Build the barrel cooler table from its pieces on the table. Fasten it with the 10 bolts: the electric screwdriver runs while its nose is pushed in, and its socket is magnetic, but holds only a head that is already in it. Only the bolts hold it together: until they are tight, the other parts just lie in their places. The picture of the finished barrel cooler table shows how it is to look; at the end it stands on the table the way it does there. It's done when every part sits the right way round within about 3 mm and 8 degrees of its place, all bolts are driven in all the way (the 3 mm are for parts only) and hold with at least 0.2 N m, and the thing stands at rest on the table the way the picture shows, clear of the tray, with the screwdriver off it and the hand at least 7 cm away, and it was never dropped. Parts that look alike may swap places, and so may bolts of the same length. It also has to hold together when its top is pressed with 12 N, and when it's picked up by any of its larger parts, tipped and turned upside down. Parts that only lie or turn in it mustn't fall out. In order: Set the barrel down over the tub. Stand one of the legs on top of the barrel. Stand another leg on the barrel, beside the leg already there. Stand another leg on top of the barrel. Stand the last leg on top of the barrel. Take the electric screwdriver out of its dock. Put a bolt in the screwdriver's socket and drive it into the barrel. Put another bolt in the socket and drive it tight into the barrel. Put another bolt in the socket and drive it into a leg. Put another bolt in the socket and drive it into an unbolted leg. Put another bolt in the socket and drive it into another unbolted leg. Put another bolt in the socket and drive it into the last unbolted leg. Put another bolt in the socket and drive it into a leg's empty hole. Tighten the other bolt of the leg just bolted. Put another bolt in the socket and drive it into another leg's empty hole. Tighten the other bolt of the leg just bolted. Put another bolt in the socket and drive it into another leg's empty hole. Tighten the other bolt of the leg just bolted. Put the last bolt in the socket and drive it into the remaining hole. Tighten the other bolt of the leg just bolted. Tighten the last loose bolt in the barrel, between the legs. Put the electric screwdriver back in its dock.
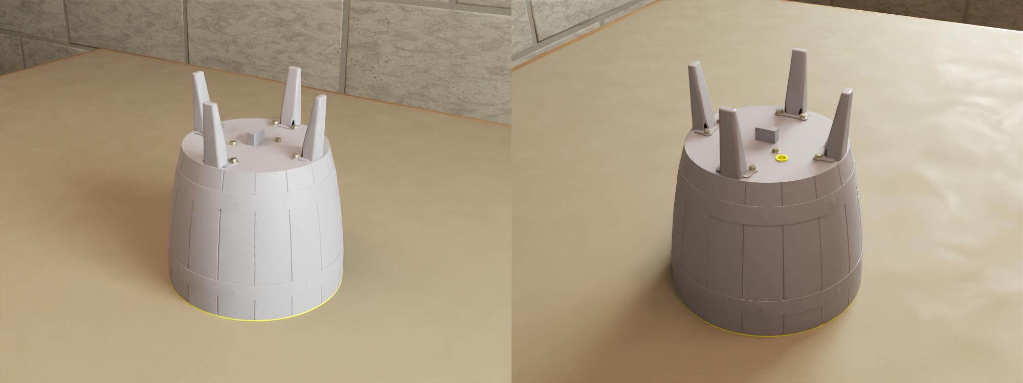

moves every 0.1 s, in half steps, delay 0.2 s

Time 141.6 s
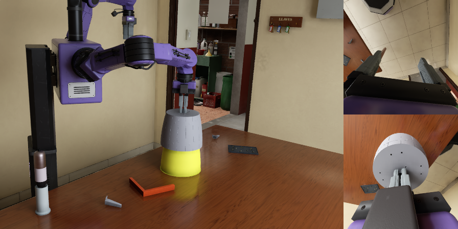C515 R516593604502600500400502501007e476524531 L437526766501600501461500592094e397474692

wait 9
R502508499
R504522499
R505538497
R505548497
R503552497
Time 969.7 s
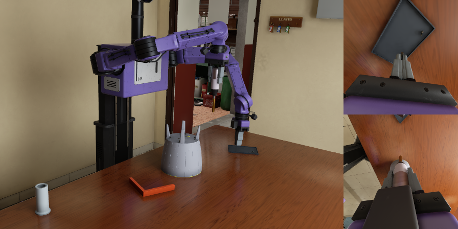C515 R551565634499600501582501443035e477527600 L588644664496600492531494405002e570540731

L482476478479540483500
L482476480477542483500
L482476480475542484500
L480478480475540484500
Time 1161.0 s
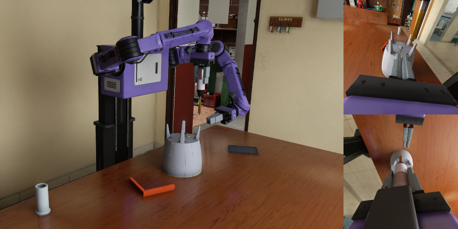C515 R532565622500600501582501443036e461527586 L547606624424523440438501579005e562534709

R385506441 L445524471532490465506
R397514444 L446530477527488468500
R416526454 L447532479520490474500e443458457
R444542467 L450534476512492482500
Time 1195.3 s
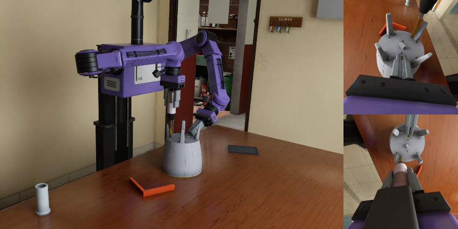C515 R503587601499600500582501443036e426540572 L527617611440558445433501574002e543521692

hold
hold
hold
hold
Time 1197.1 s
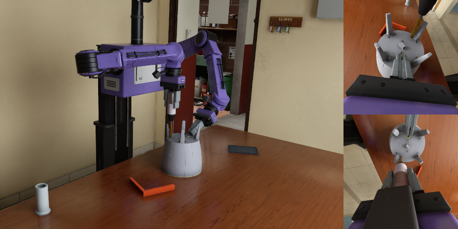C515 R503587601499600500582501443036e426540572 L527617611440558445433501574002e543521692

hold
R502508499
hold
hold
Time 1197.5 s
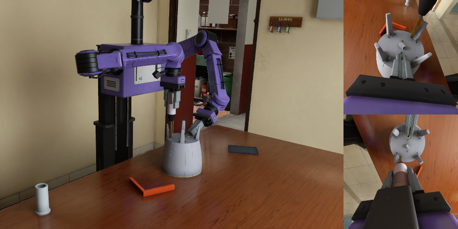C515 R503588601499600500582501443036e426540572 L527617611440558445433501574002e543521692

hold
hold
hold
hold
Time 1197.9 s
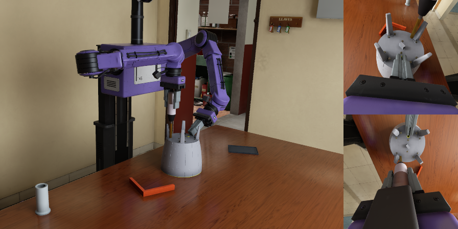C515 R504588601499600500582501443036e426540572 L527617611440558445433501574002e543521692

hold
hold
hold
hold
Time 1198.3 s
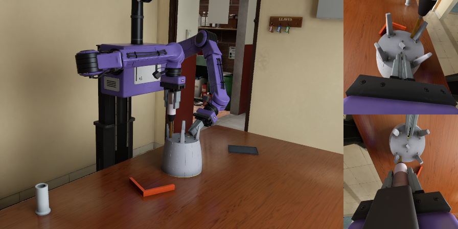C515 R504588601499600500582501443036e426540572 L527617611440558445433501574002e543521692

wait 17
R502502499
R502500499
R500498500
R500496500
R500494500
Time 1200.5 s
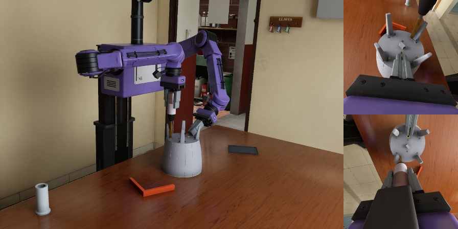C515 R504587601499600500582501443036e426540572 L527617611440558445433501574002e543521692

R501492498
R501486498
R502484499
hold
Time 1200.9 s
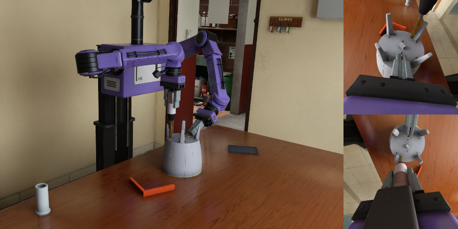C515 R504587601499600501582501443036e426540572 L527617611440558445433501574002e543521692

hold
hold
R499498498
Re502508499
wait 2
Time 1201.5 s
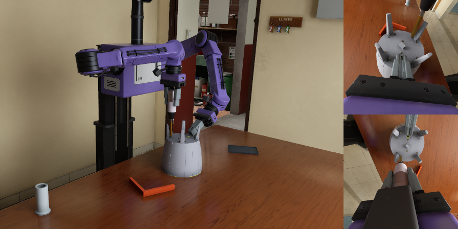C515 R504585601499600501582501443036e426539572 L527617611440558445433501574002e543521692

hold
hold
hold
hold
hold
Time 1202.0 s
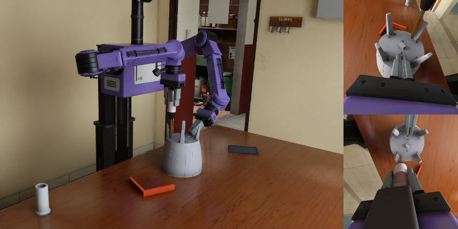C515 R503585601499600501582501443036e426540572 L527617611440558445433501574002e543521692

R501482498
R505458495
R511426495
R520400499
R544404511
R575428528
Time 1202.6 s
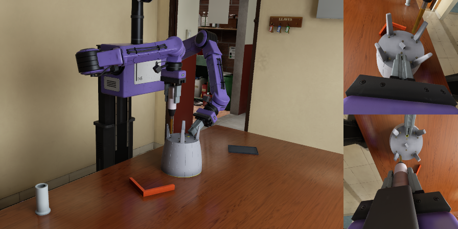C515 R504580600499600501582501443036e427538572 L527617611440558445433501574002e543521692

R589468539
R585502540
R561532529
R535554514
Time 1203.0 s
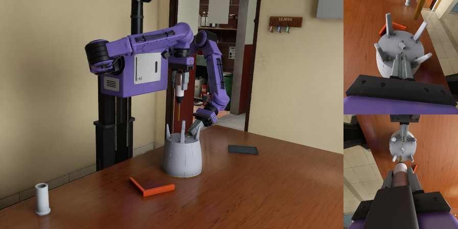C515 R513568603498600501582502443036e437531575 L527617611440558445433501574002e543521692

R513568503
R503570497
R499558498
R500540500
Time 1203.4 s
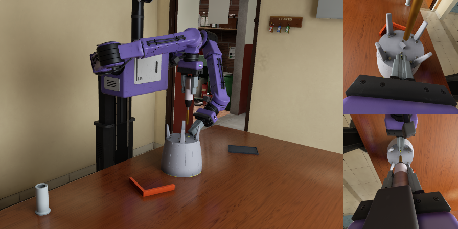C515 R521574607498600500582501443036e445533576 L527617611440558445433501574002e543521692

R498524501
R498514501
R498508501
R500506500
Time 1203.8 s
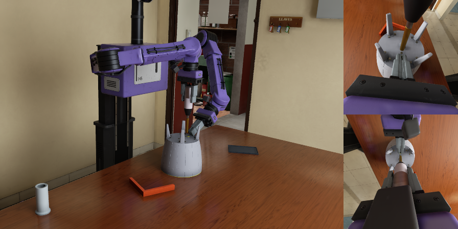C515 R521582606499600501582501443036e444538575 L527617611440558445433501574002e543521692

R500506500
hold
hold
hold
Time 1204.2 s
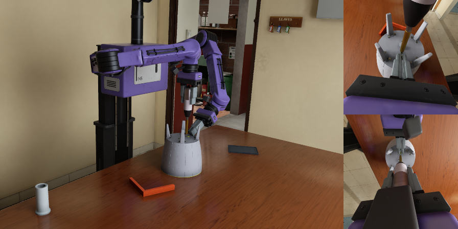C515 R521584606499600501582501443036e444538575 L527617611440558445433501574002e543521692

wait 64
R502500499
R502502499
R502504499
R500504500
hold
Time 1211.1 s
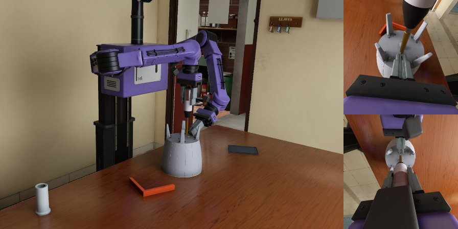C515 R521585606499600501582501443036e444539575 L527617611440558445433501574002e543521692

R500502500
hold
hold
hold
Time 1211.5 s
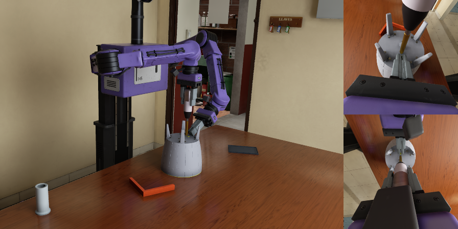C515 R521585606499600501582501443036e444539575 L527617611440558445433501574002e543521692

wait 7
R500500500
R500502500
hold
R500502500
R501502502
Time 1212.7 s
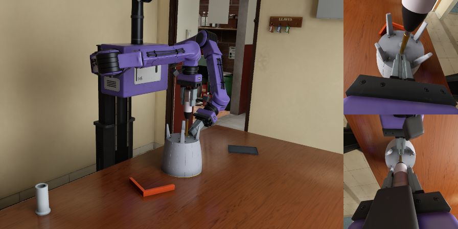C515 R521586607499600501582501443036e444539575 L527617611440558445433501574002e543521692

R501502502
hold
hold
hold
